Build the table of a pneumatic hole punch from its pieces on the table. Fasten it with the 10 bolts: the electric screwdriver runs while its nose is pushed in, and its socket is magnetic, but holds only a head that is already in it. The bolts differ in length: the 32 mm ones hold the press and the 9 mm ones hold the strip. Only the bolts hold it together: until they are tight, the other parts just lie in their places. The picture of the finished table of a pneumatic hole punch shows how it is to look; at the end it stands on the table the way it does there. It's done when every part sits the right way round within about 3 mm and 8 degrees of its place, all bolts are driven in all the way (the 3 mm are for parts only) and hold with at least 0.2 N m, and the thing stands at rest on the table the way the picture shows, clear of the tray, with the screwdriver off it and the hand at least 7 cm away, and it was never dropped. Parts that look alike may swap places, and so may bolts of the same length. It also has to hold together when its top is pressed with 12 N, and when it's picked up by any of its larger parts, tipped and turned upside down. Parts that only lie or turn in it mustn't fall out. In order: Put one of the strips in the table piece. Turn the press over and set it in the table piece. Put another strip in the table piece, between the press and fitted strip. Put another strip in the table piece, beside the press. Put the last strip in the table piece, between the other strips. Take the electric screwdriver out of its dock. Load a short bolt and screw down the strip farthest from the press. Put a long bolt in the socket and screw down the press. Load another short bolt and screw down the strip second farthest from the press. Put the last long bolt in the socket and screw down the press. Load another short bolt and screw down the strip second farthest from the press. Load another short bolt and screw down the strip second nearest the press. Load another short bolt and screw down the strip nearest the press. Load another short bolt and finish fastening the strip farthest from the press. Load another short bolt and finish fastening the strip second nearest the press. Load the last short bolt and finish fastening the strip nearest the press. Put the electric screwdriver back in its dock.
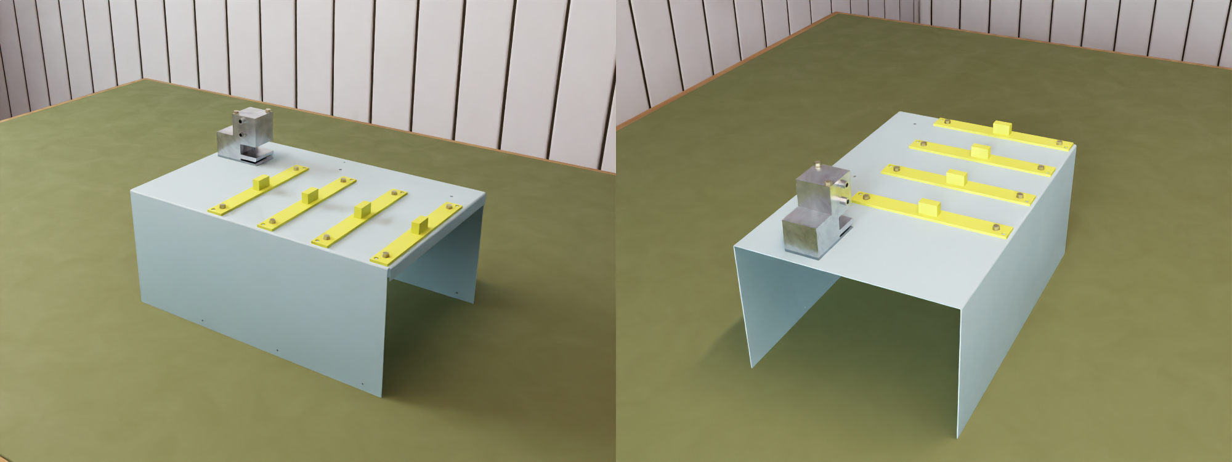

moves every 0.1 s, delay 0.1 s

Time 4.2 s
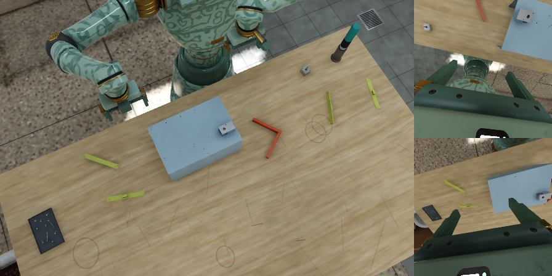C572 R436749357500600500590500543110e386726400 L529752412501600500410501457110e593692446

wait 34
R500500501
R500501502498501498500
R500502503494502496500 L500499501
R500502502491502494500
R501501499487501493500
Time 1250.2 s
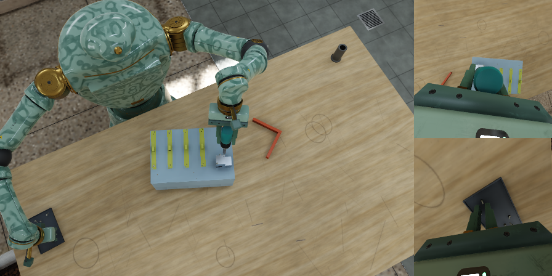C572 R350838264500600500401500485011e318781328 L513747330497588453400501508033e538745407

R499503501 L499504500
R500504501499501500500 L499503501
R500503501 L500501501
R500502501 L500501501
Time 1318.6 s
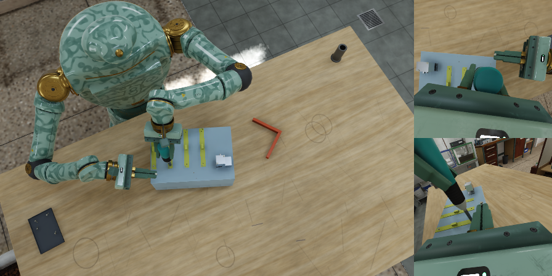C572 R455786313596529498498500400002e343809326 L464771326497588453400501508033e524748387

hold
hold
hold
hold
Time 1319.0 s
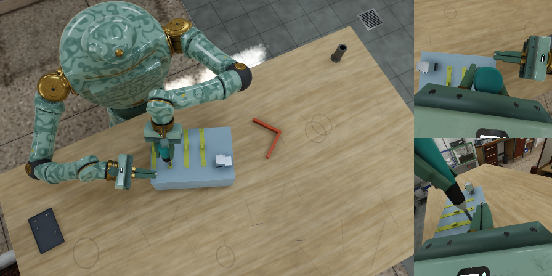C572 R455786313596529498498500400002e343809326 L464771326497588453400501508033e524748387

hold
L500503501
hold
hold
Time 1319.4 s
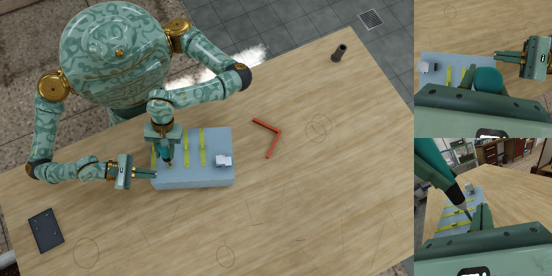C572 R455786313596529498498500400002e343809326 L464771326497588453400501508033e524748387

L499503500
hold
hold
hold
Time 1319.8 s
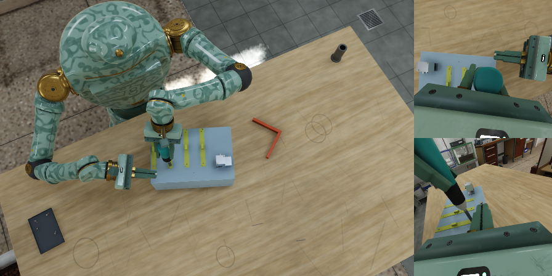C572 R455786313596529498498500400002e343809326 L464771326497588453400501508033e524748387

L500503500
hold
hold
hold
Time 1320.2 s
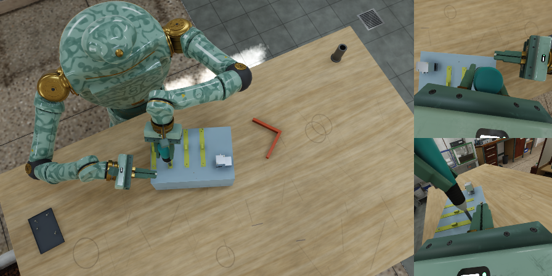C572 R455786313596529498498500400002e343809326 L464771326497588453400501508033e524748387

hold
hold
L500503500
hold
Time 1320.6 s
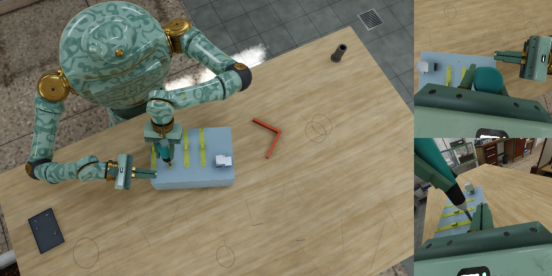C572 R455786313596529498498500400002e343809326 L464771325497588453400501508033e524748387

L500503500
hold
L500504500
hold
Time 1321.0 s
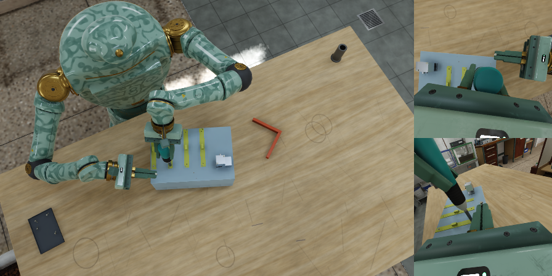C572 R455786313596529498498500400002e343809326 L464771325497588453400501508033e524748387

hold
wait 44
L500502500
L499499500
L498493500
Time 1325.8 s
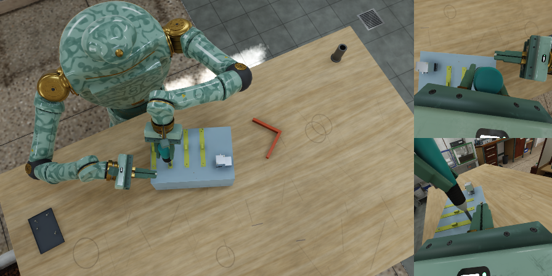C572 R455786313596529498498500400002e343809326 L464771325497588453400501508033e524748387

L498484500
L497471499
L497460497e488480499
L495455494
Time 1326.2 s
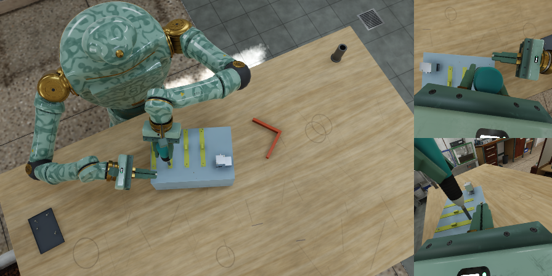C572 R455786313596529498498500400002e343809325 L463765325497589454400501508033e522743387

L493453491
L491456489
L490464486
L489475483
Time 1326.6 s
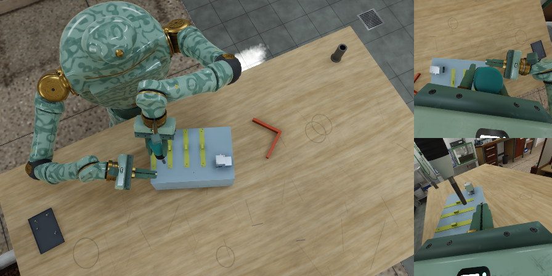C572 R455786313596529498498500400002e343809326 L461746321497589454400501508033e512732386

L489488482
L491496484
L494500490
L496500495
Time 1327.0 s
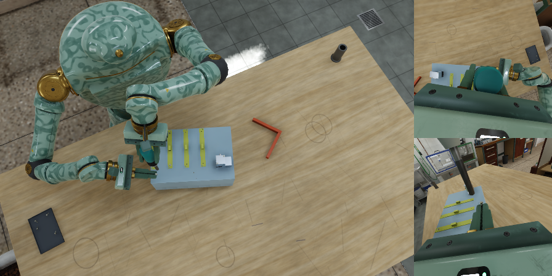C572 R455786313596529498498500400002e343809326 L456740313497589454400501508033e502729382

hold
hold
hold
L500499501
hold
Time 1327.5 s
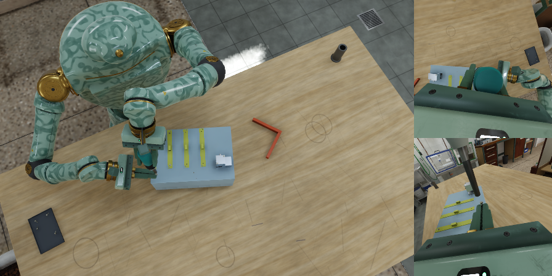C572 R455786313596529498498500400002e343809326 L455740312497588453400501508033e501729381

hold
hold
R500499501500500500508
hold
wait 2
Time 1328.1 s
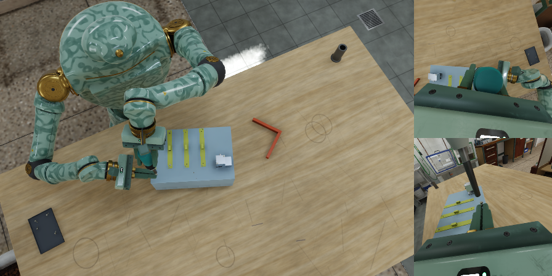C572 R455786313596529498498500400002e343809326 L455740312497588453400501508033e501729381

hold
hold
R500500501500500500508
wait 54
L500499501
L500500501
L499503501
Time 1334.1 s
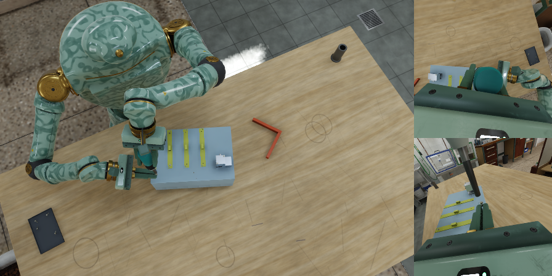C572 R455786313596529498498500400002e343809326 L455740312497588453400501508033e501729381

L499506500
L499507500
R499498501 L499505501
L499503502
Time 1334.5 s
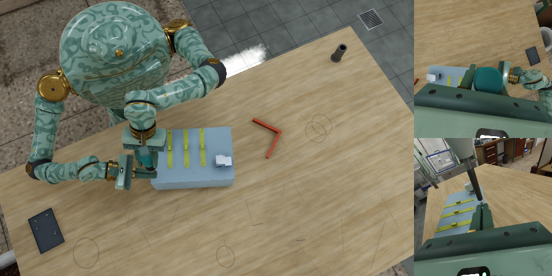C572 R455786313596529498498500400002e343809326 L455743311497588453400501508033e502731380

hold
L499500501
R500499500 L498500500
L498500500
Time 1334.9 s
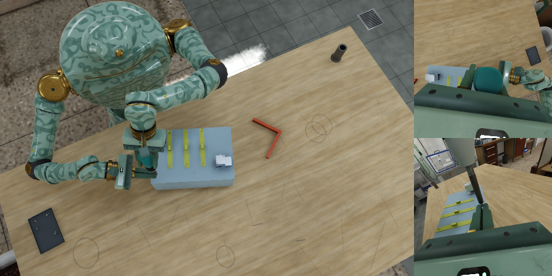C572 R455786313596529498498500400002e343808326 L455745311497588453400501508033e503732380

L500500500
L502500501
L502500502
L501500503
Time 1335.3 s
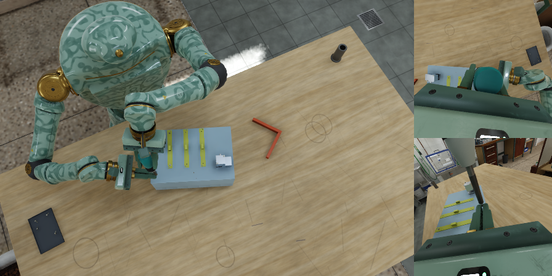C572 R455786313596530498498500400003e343808325 L455745311497588453400501508033e503732380

L500500503
L499500503
L498500502
L497500501
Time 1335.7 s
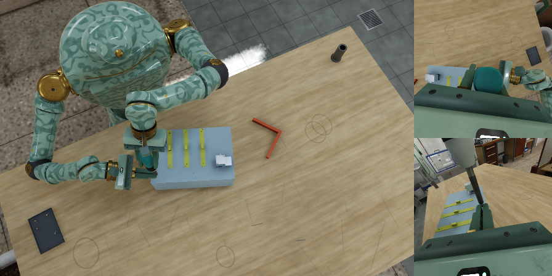C572 R455786313596530498498500400003e343808325 L455745312497588452400501508033e504732381

L497500499
L499500498
L501500499
L502500500
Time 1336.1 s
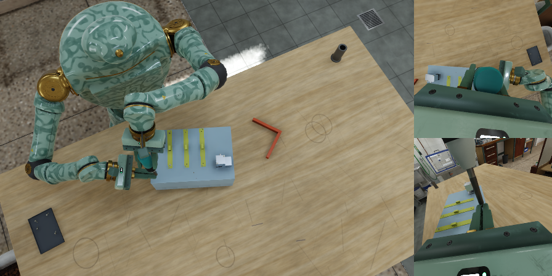C572 R455786313596529498498500400003e343808325 L455745311498589453400502508033e502732380

L503499502
L502500502
L500502502
R499498501500500496500 L499502501
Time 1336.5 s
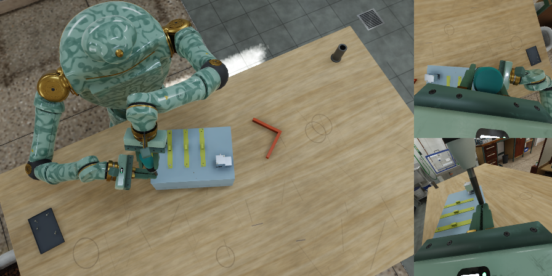C572 R455786313595530498498500400002e343808325 L455746311496588453400500508033e504732380

R500498501500500491500 L498501500
R502497502499500489500e486498504
R503497502499500489500e469463490 L498500501
R501497502499500489500e465440485 L498499501
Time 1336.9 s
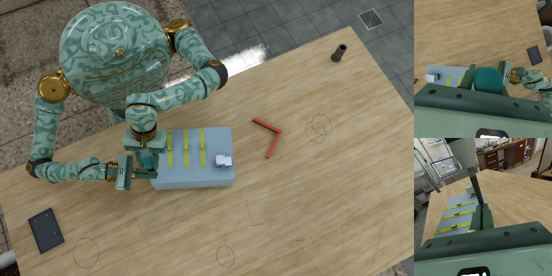C572 R455786313598521498498500400003e340810327 L455746311497589454400501508033e503732380

R498498499500500488500e475453491
R498497499500500488500e488477498
R499498500500500492500 L499502501e502506497
R500497501500500496500e499498500 L500502502
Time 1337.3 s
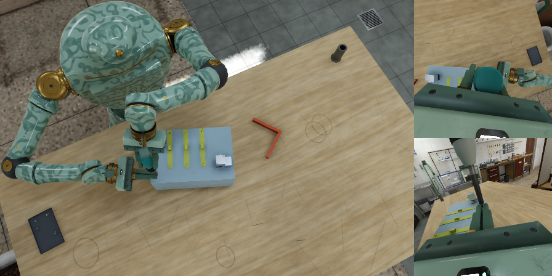C572 R455786313600505497497500400002e329792323 L455746311497588453400501508033e503732380

L499503502
L499505500
hold
hold
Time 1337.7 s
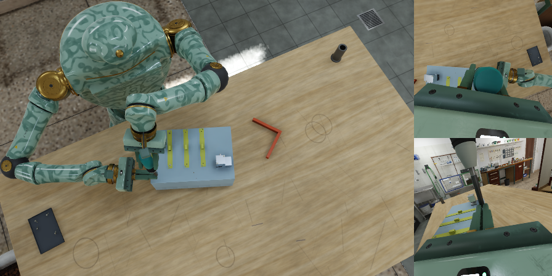C572 R456786313600502497497500400003e329791323 L455747311497588453400501508033e504734379

R500497501
hold
L500498501501501500500
L500495503
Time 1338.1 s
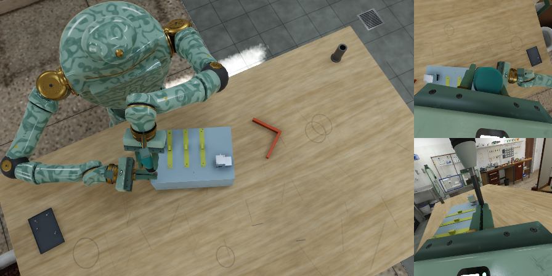C572 R456786313600502497497500400003e329791323 L455747311497588453400501508033e504734379

L500496503
L500498502
hold
hold
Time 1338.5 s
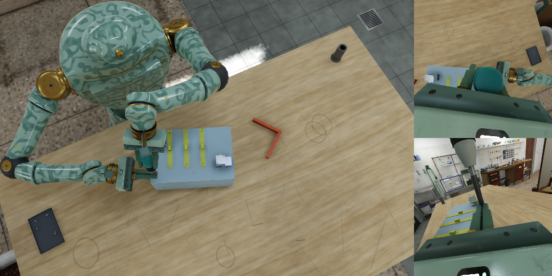C572 R456786313600501497497500400002e329791323 L455746311497588453400501508033e504734379

hold
hold
hold
hold
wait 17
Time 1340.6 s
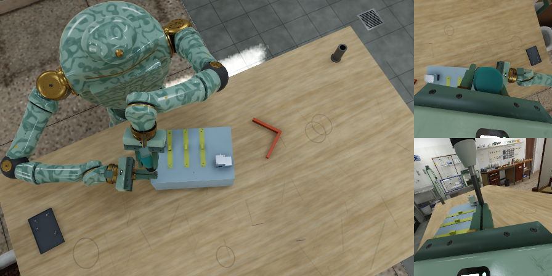C572 R456786313600501497497500400002e329791323 L455746311497588453400501508033e504734379

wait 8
R499500500500500500515
R499500500500500500507
hold
R500499501 L499498501
hold
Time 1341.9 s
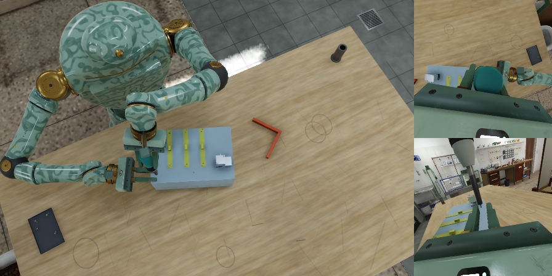C572 R455786313600501497497500400017e329790323 L455746311497588453400501508033e503734379

hold
hold
R497499502
R494500502500500501500
R486503501502500503500
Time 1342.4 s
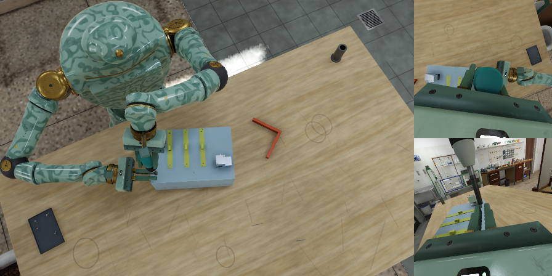C572 R455786313600501497497500400008e329790323 L455746311497588453400501508033e503734379

R479505499503500505500e480454501
R477506497504500506500e482440502
R478506495505501506500
R479507495505501507500
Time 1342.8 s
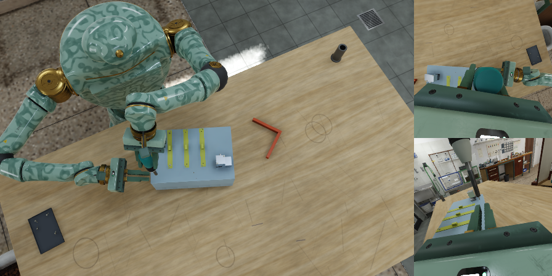C572 R447788312600508497497504400008e322774324 L455746311497588453400501508033e503734379

R479507495505501508505
R480507496505501508500 Le501496502
R480508496505501508497e495471510 L501497502
R480508496505501508500e495476510
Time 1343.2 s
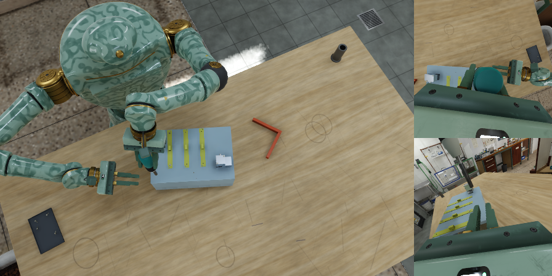C572 R438791309598518496494511401013e318757328 L455746311497588453400501508033e503733379

R480509494506501509500e494481510 L501499501
R480507494505500509500e491491511 L502498501
R480508494505501508500 L506501504
R480506494505502508500 L508501507
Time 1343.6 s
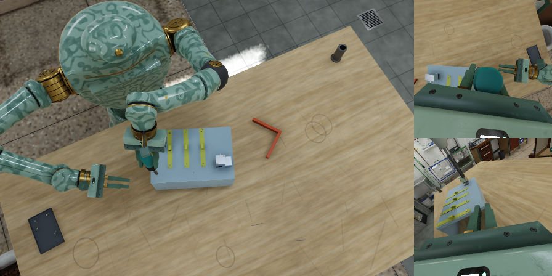C572 R429795307595530497492519402011e314750333 L455746312497589454400501508033e504734380

R479507494505502508500 L510503509
R479509493505502509500 L510505508
R473513491507503511500 L516509510
R462516489509505515500 L526515516
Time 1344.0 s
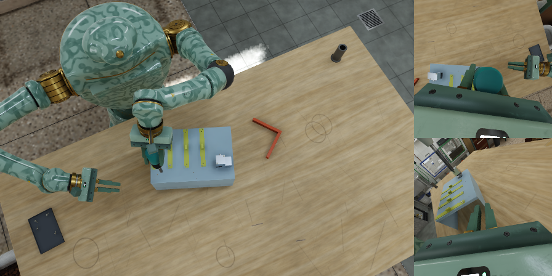C572 R419799304590543498485526404011e307756338 L460748315497588453400501509033e511736383

R454518487510506518504 L532519521
R452520484510507519500 L533522522
R451521484510508519497 L528523519
R451520485510508519500 L521521514
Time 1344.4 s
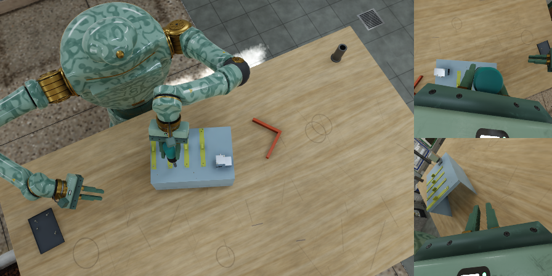C572 R401806298579561497471533410015e302761343 L472756322497588453400501509033e523742389

R450519485509509519500e496510505 L512516510
R450520485508509519500 L504510506
R450519484508510519500 L500505502
R451517484507510519500e501502498
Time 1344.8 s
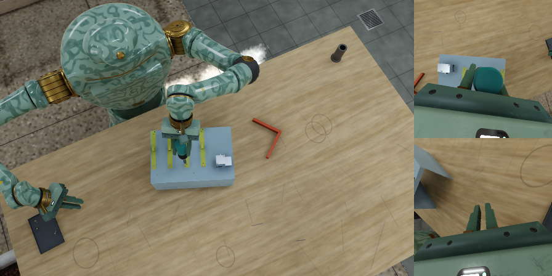C572 R380815291559581498450534420012e299766346 L478764326497588453400501509033e530748393

R450517485506510519500 L500499502
R450517484506511519500 L500499501
R450516485505511520500e504497494
R451516487504511520500
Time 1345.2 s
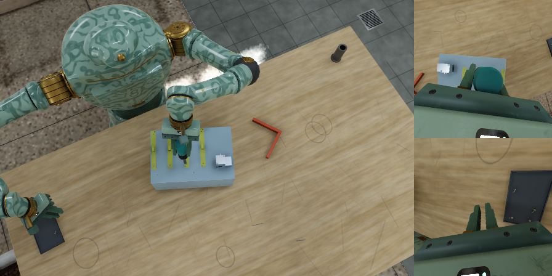C572 R358823284535594499430526434012e299767345 L478765326497588453400501508033e530749393

R454516488503511518500
R459515488502510516500e505499494
R466517491501507513500 Le499497502
R476518493501504510500e505501494
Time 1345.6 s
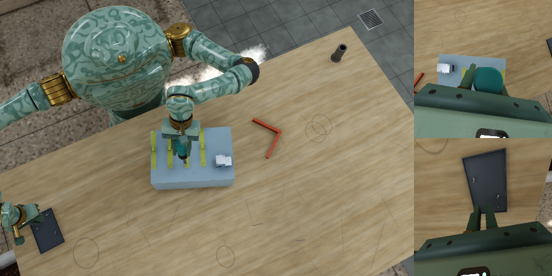C572 R336831278508600500414507449012e302765342 L478765326497588454400501509033e530749393

R485514496500502506500 Le499498502
R494513498e501508498
R500504498
hold
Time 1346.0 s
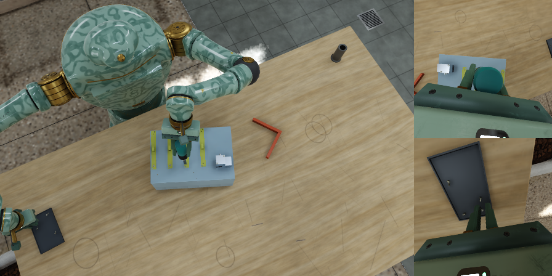C572 R331836276501600501412501452012e303765341 L478764326497588453400501509033e530748393

hold
hold
hold
hold
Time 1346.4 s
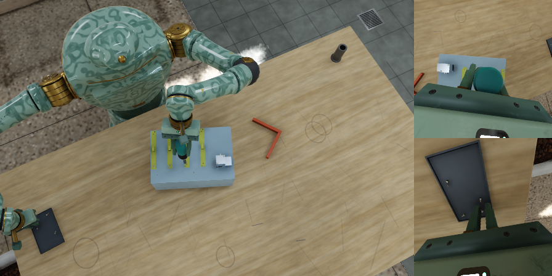C572 R331838276500600501413501451012e303767341 L478765326497588453400501509033e530749392

hold
hold
R500500501 L500499501
R500501501e501495499
Re503489498 L500500501
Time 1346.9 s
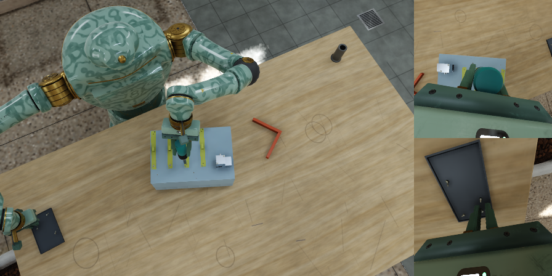C572 R331838276500600501413501451012e303766341 L478765326497588453400501508033e530749392

Re505484497
Re506482496
Re506482496 L500498501
R500499501e506483496
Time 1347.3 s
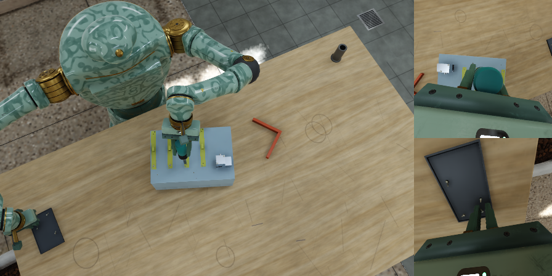C572 R331838276500600501413501451012e305761339 L478765326497588453400501508033e530748393

Re505486497 L500498501
hold
R500498500 L499498501
R500499500
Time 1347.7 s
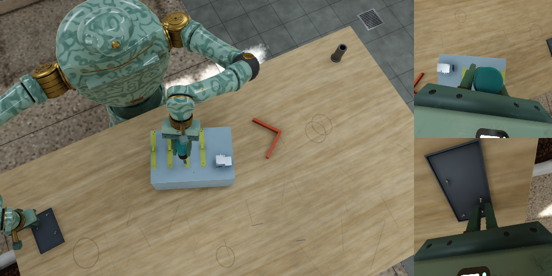C572 R331838277500600501413501452012e307755338 L478765326497589454400501508033e530746395

Re501497500
L500497502
hold
hold
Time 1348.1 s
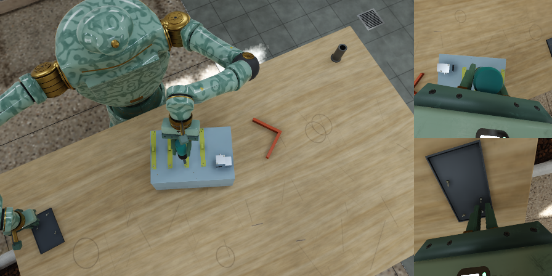C572 R331838277500600501413501451012e307754338 L478765326497588453400501508033e530746395

hold
hold
hold
hold
